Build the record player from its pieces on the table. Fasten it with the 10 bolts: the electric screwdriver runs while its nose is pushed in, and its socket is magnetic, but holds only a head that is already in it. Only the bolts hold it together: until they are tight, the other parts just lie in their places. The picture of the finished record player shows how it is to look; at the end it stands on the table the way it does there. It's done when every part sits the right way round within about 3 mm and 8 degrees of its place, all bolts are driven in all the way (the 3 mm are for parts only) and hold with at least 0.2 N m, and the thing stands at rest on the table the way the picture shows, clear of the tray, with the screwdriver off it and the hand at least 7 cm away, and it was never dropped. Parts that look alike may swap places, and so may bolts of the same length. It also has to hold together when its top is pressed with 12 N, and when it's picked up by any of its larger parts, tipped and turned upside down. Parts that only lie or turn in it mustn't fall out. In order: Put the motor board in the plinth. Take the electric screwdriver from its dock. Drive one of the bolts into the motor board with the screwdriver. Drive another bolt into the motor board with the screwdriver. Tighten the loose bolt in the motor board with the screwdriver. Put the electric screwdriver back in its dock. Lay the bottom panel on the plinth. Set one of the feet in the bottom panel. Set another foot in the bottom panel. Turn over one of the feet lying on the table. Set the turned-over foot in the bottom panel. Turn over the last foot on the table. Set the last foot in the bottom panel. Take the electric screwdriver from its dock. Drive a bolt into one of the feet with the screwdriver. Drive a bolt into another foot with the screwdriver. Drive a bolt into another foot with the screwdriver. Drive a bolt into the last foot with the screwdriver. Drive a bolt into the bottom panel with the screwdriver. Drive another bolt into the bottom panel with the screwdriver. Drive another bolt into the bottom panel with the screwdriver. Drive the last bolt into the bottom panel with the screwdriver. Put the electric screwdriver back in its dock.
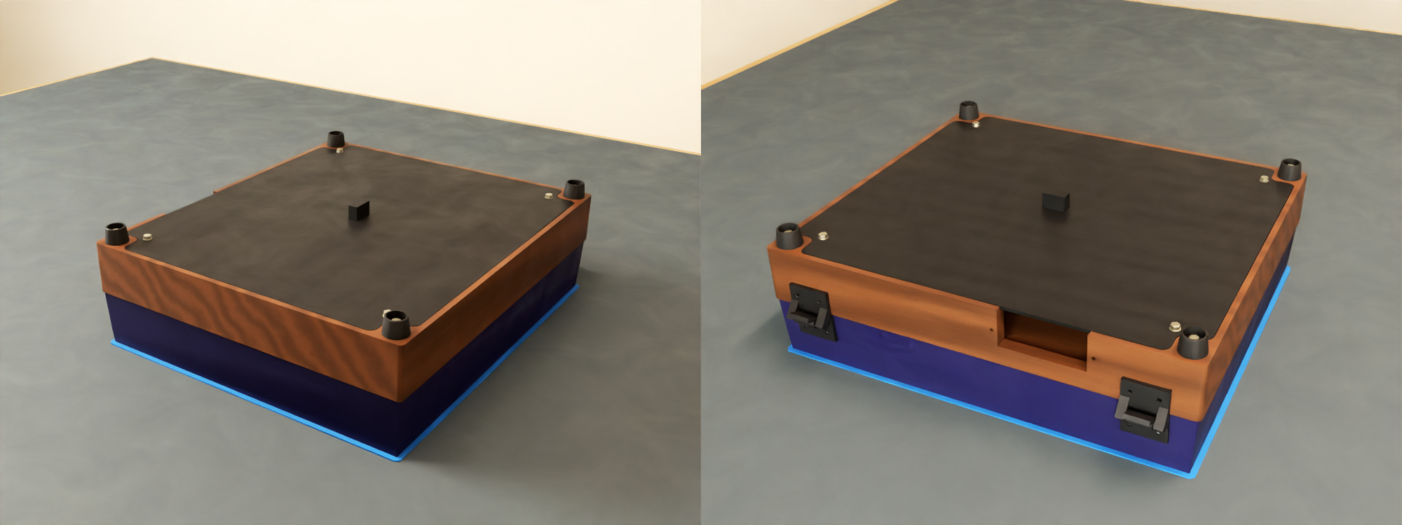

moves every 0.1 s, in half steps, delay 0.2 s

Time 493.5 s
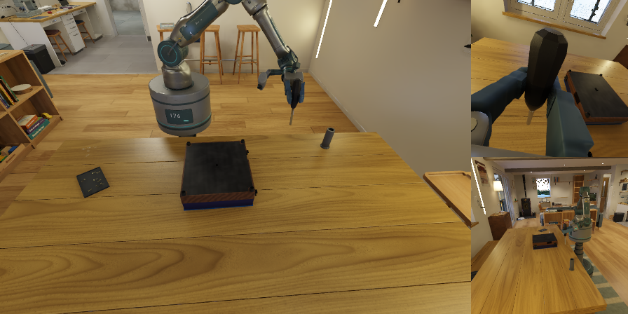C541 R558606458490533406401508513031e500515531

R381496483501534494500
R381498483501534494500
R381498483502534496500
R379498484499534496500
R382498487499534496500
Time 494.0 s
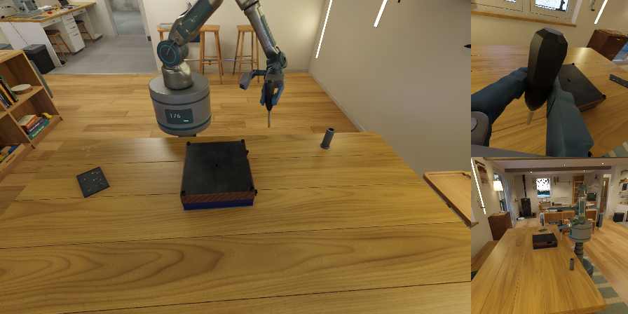C541 R531606454468534411408512537031e494510527

R381500490499534496500
R381504490499534496500
R381506490499534496500
R386506492498534497500
R387506494498534497500
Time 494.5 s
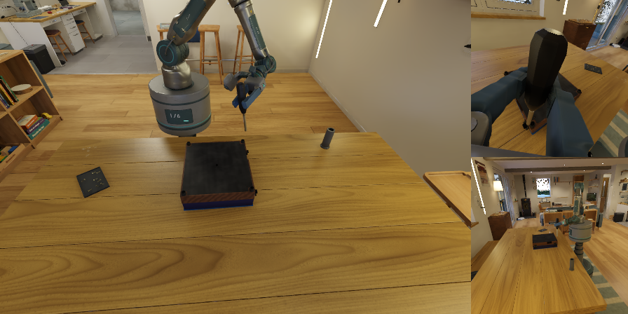C541 R501607450446535424423516562031e487506521

R388506495498534497500
R388506495498534497500
R390506491498534497500
R391508490498534497500
R394510490499532498500
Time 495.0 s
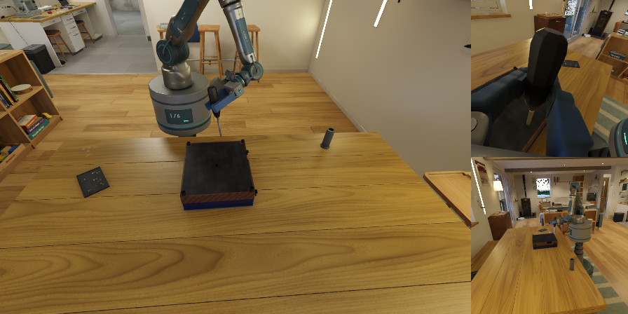C541 R470609447425536444447519583031e479504510

R396510492497532500500
R396510492496532498500
R397512491496534498500
R400514488497532500500
R403516489497532500500
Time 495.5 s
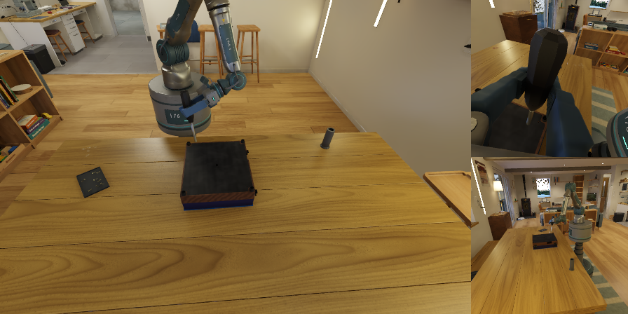C541 R446612444414536464470522593031e472504500

R404518490497532500500
R404516490497532500500
R406514489497532500500
R406514486496532501500
R407516483496532501500
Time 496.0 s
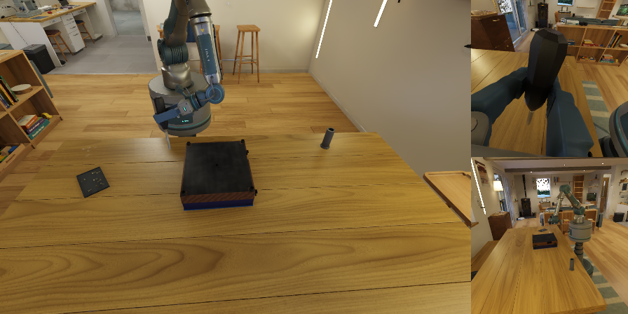C541 R420617441407536492501524597031e459509483

R408520482496530501500
R409520484497530502500
R411522482497530502500
R411522480498530501500
R413522478497530502500
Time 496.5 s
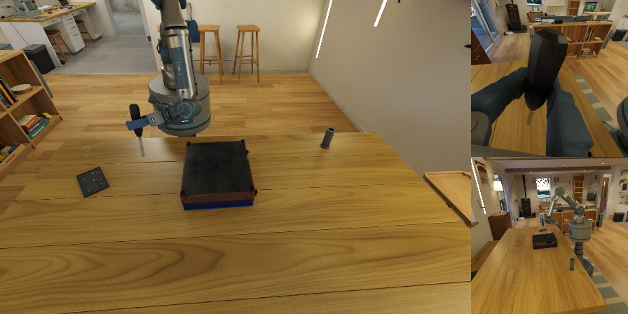C541 R397623436408534517527527592031e445517469

R416522476497530502500
R418524475498530504500
R418524475498530504500
R422524477498526504500
R429522476497524502500
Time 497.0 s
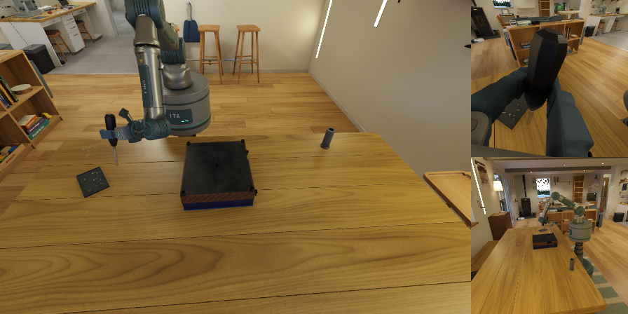C541 R375629429415533542551529581031e428531457

R447518483498518501500
R464514490500512503500
R482506496500506503500
hold
hold
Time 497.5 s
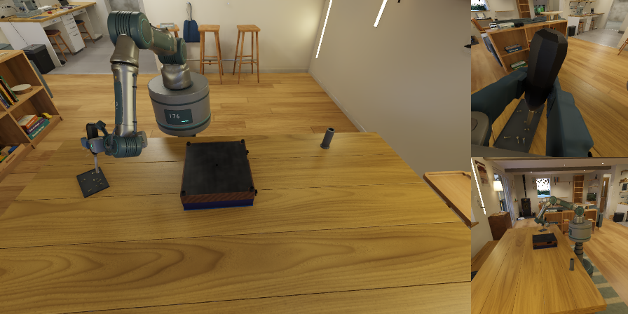C541 R362635425422531555563530572031e418542452

hold
R501496502
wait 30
R501496502498500501500
R501494502500496503500
R498494501500492507500
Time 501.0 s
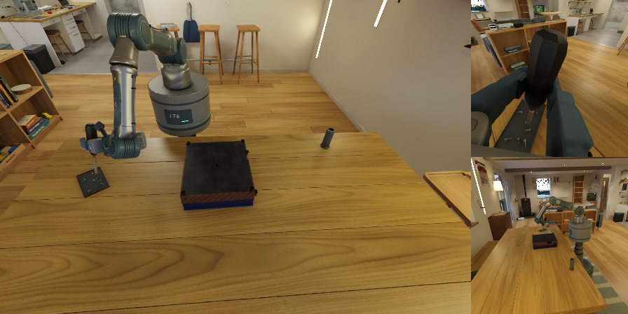C541 R362635425422531555563530572031e418542452

R496494501503486510500
R490496500504480515500
R487494500505474516500
R484494499506470518500
R481494502507468515500
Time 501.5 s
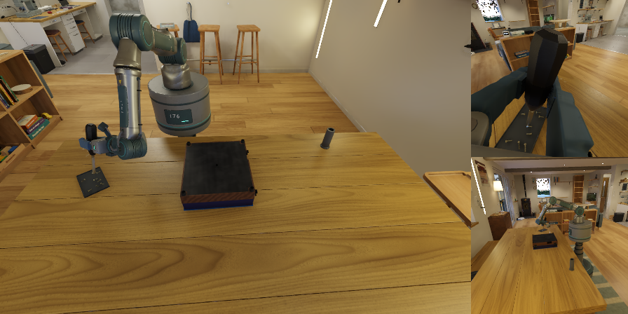C541 R360634425414523546551533579031e419542452

R478494501508468514500
R476492501507466512500
R472492499507466510500
R469492499506466505500
R466492498507466502500
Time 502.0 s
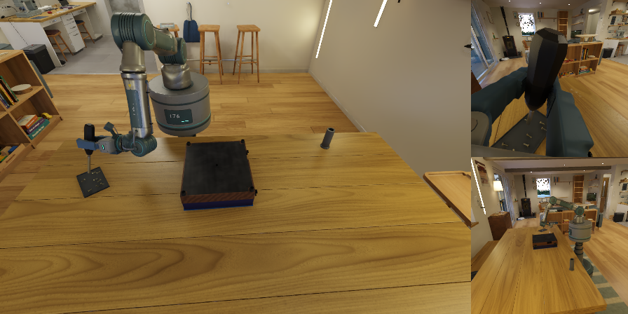C541 R355633424402509519521533592031e420542452

R465492497506464501500
R462492496507466500500
R464494495506470498500
R469496496506474498500
R479496496505480496500
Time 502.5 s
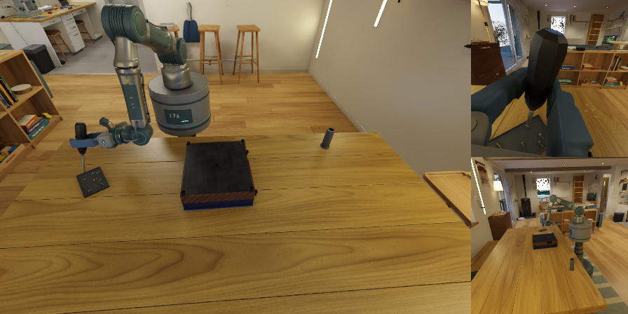C541 R344632422401507487489526596031e412536455

R488496497503488498500
R494494499
R500494500500498500500
hold
R502496503
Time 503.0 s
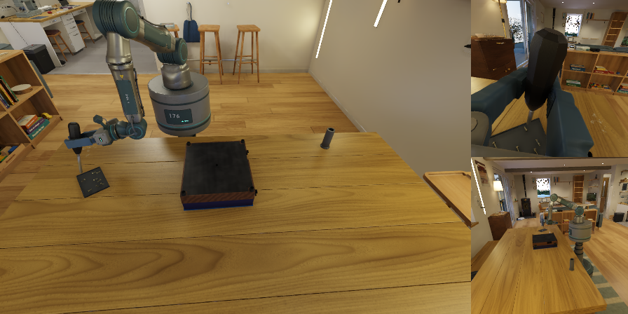C541 R341632421403509477479523595031e408534457

hold
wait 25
R503500500
R503508498499502498500
R504516495
R504522495500502500500
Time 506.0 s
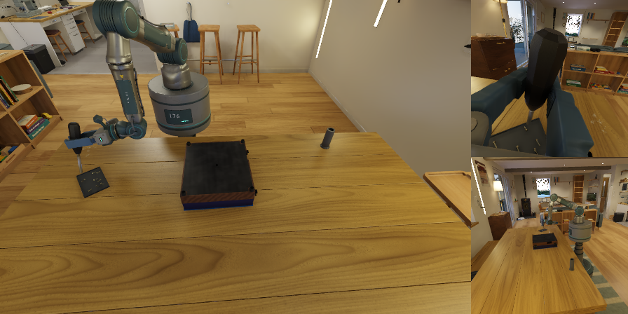C541 R341633421403510477479524595031e408535457

R505522496
R504518499
R504512502
R501506502
hold
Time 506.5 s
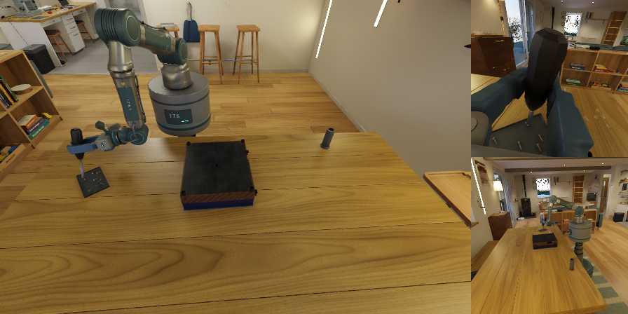C541 R341639420403510478481523595031e408540454

hold
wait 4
R504496502
R504498502
R503500500
R501500502
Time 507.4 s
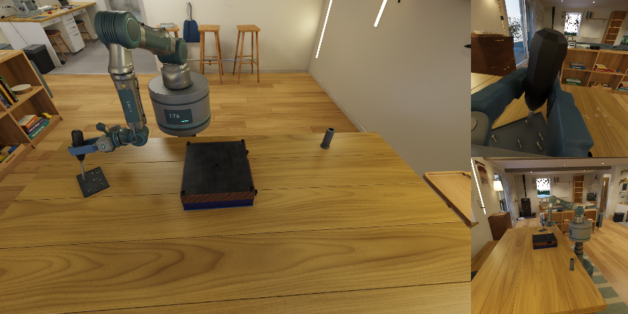C541 R342640420403510478481523595031e408541453

R501500502
R502500503
R504500502
R504500502
R501496502
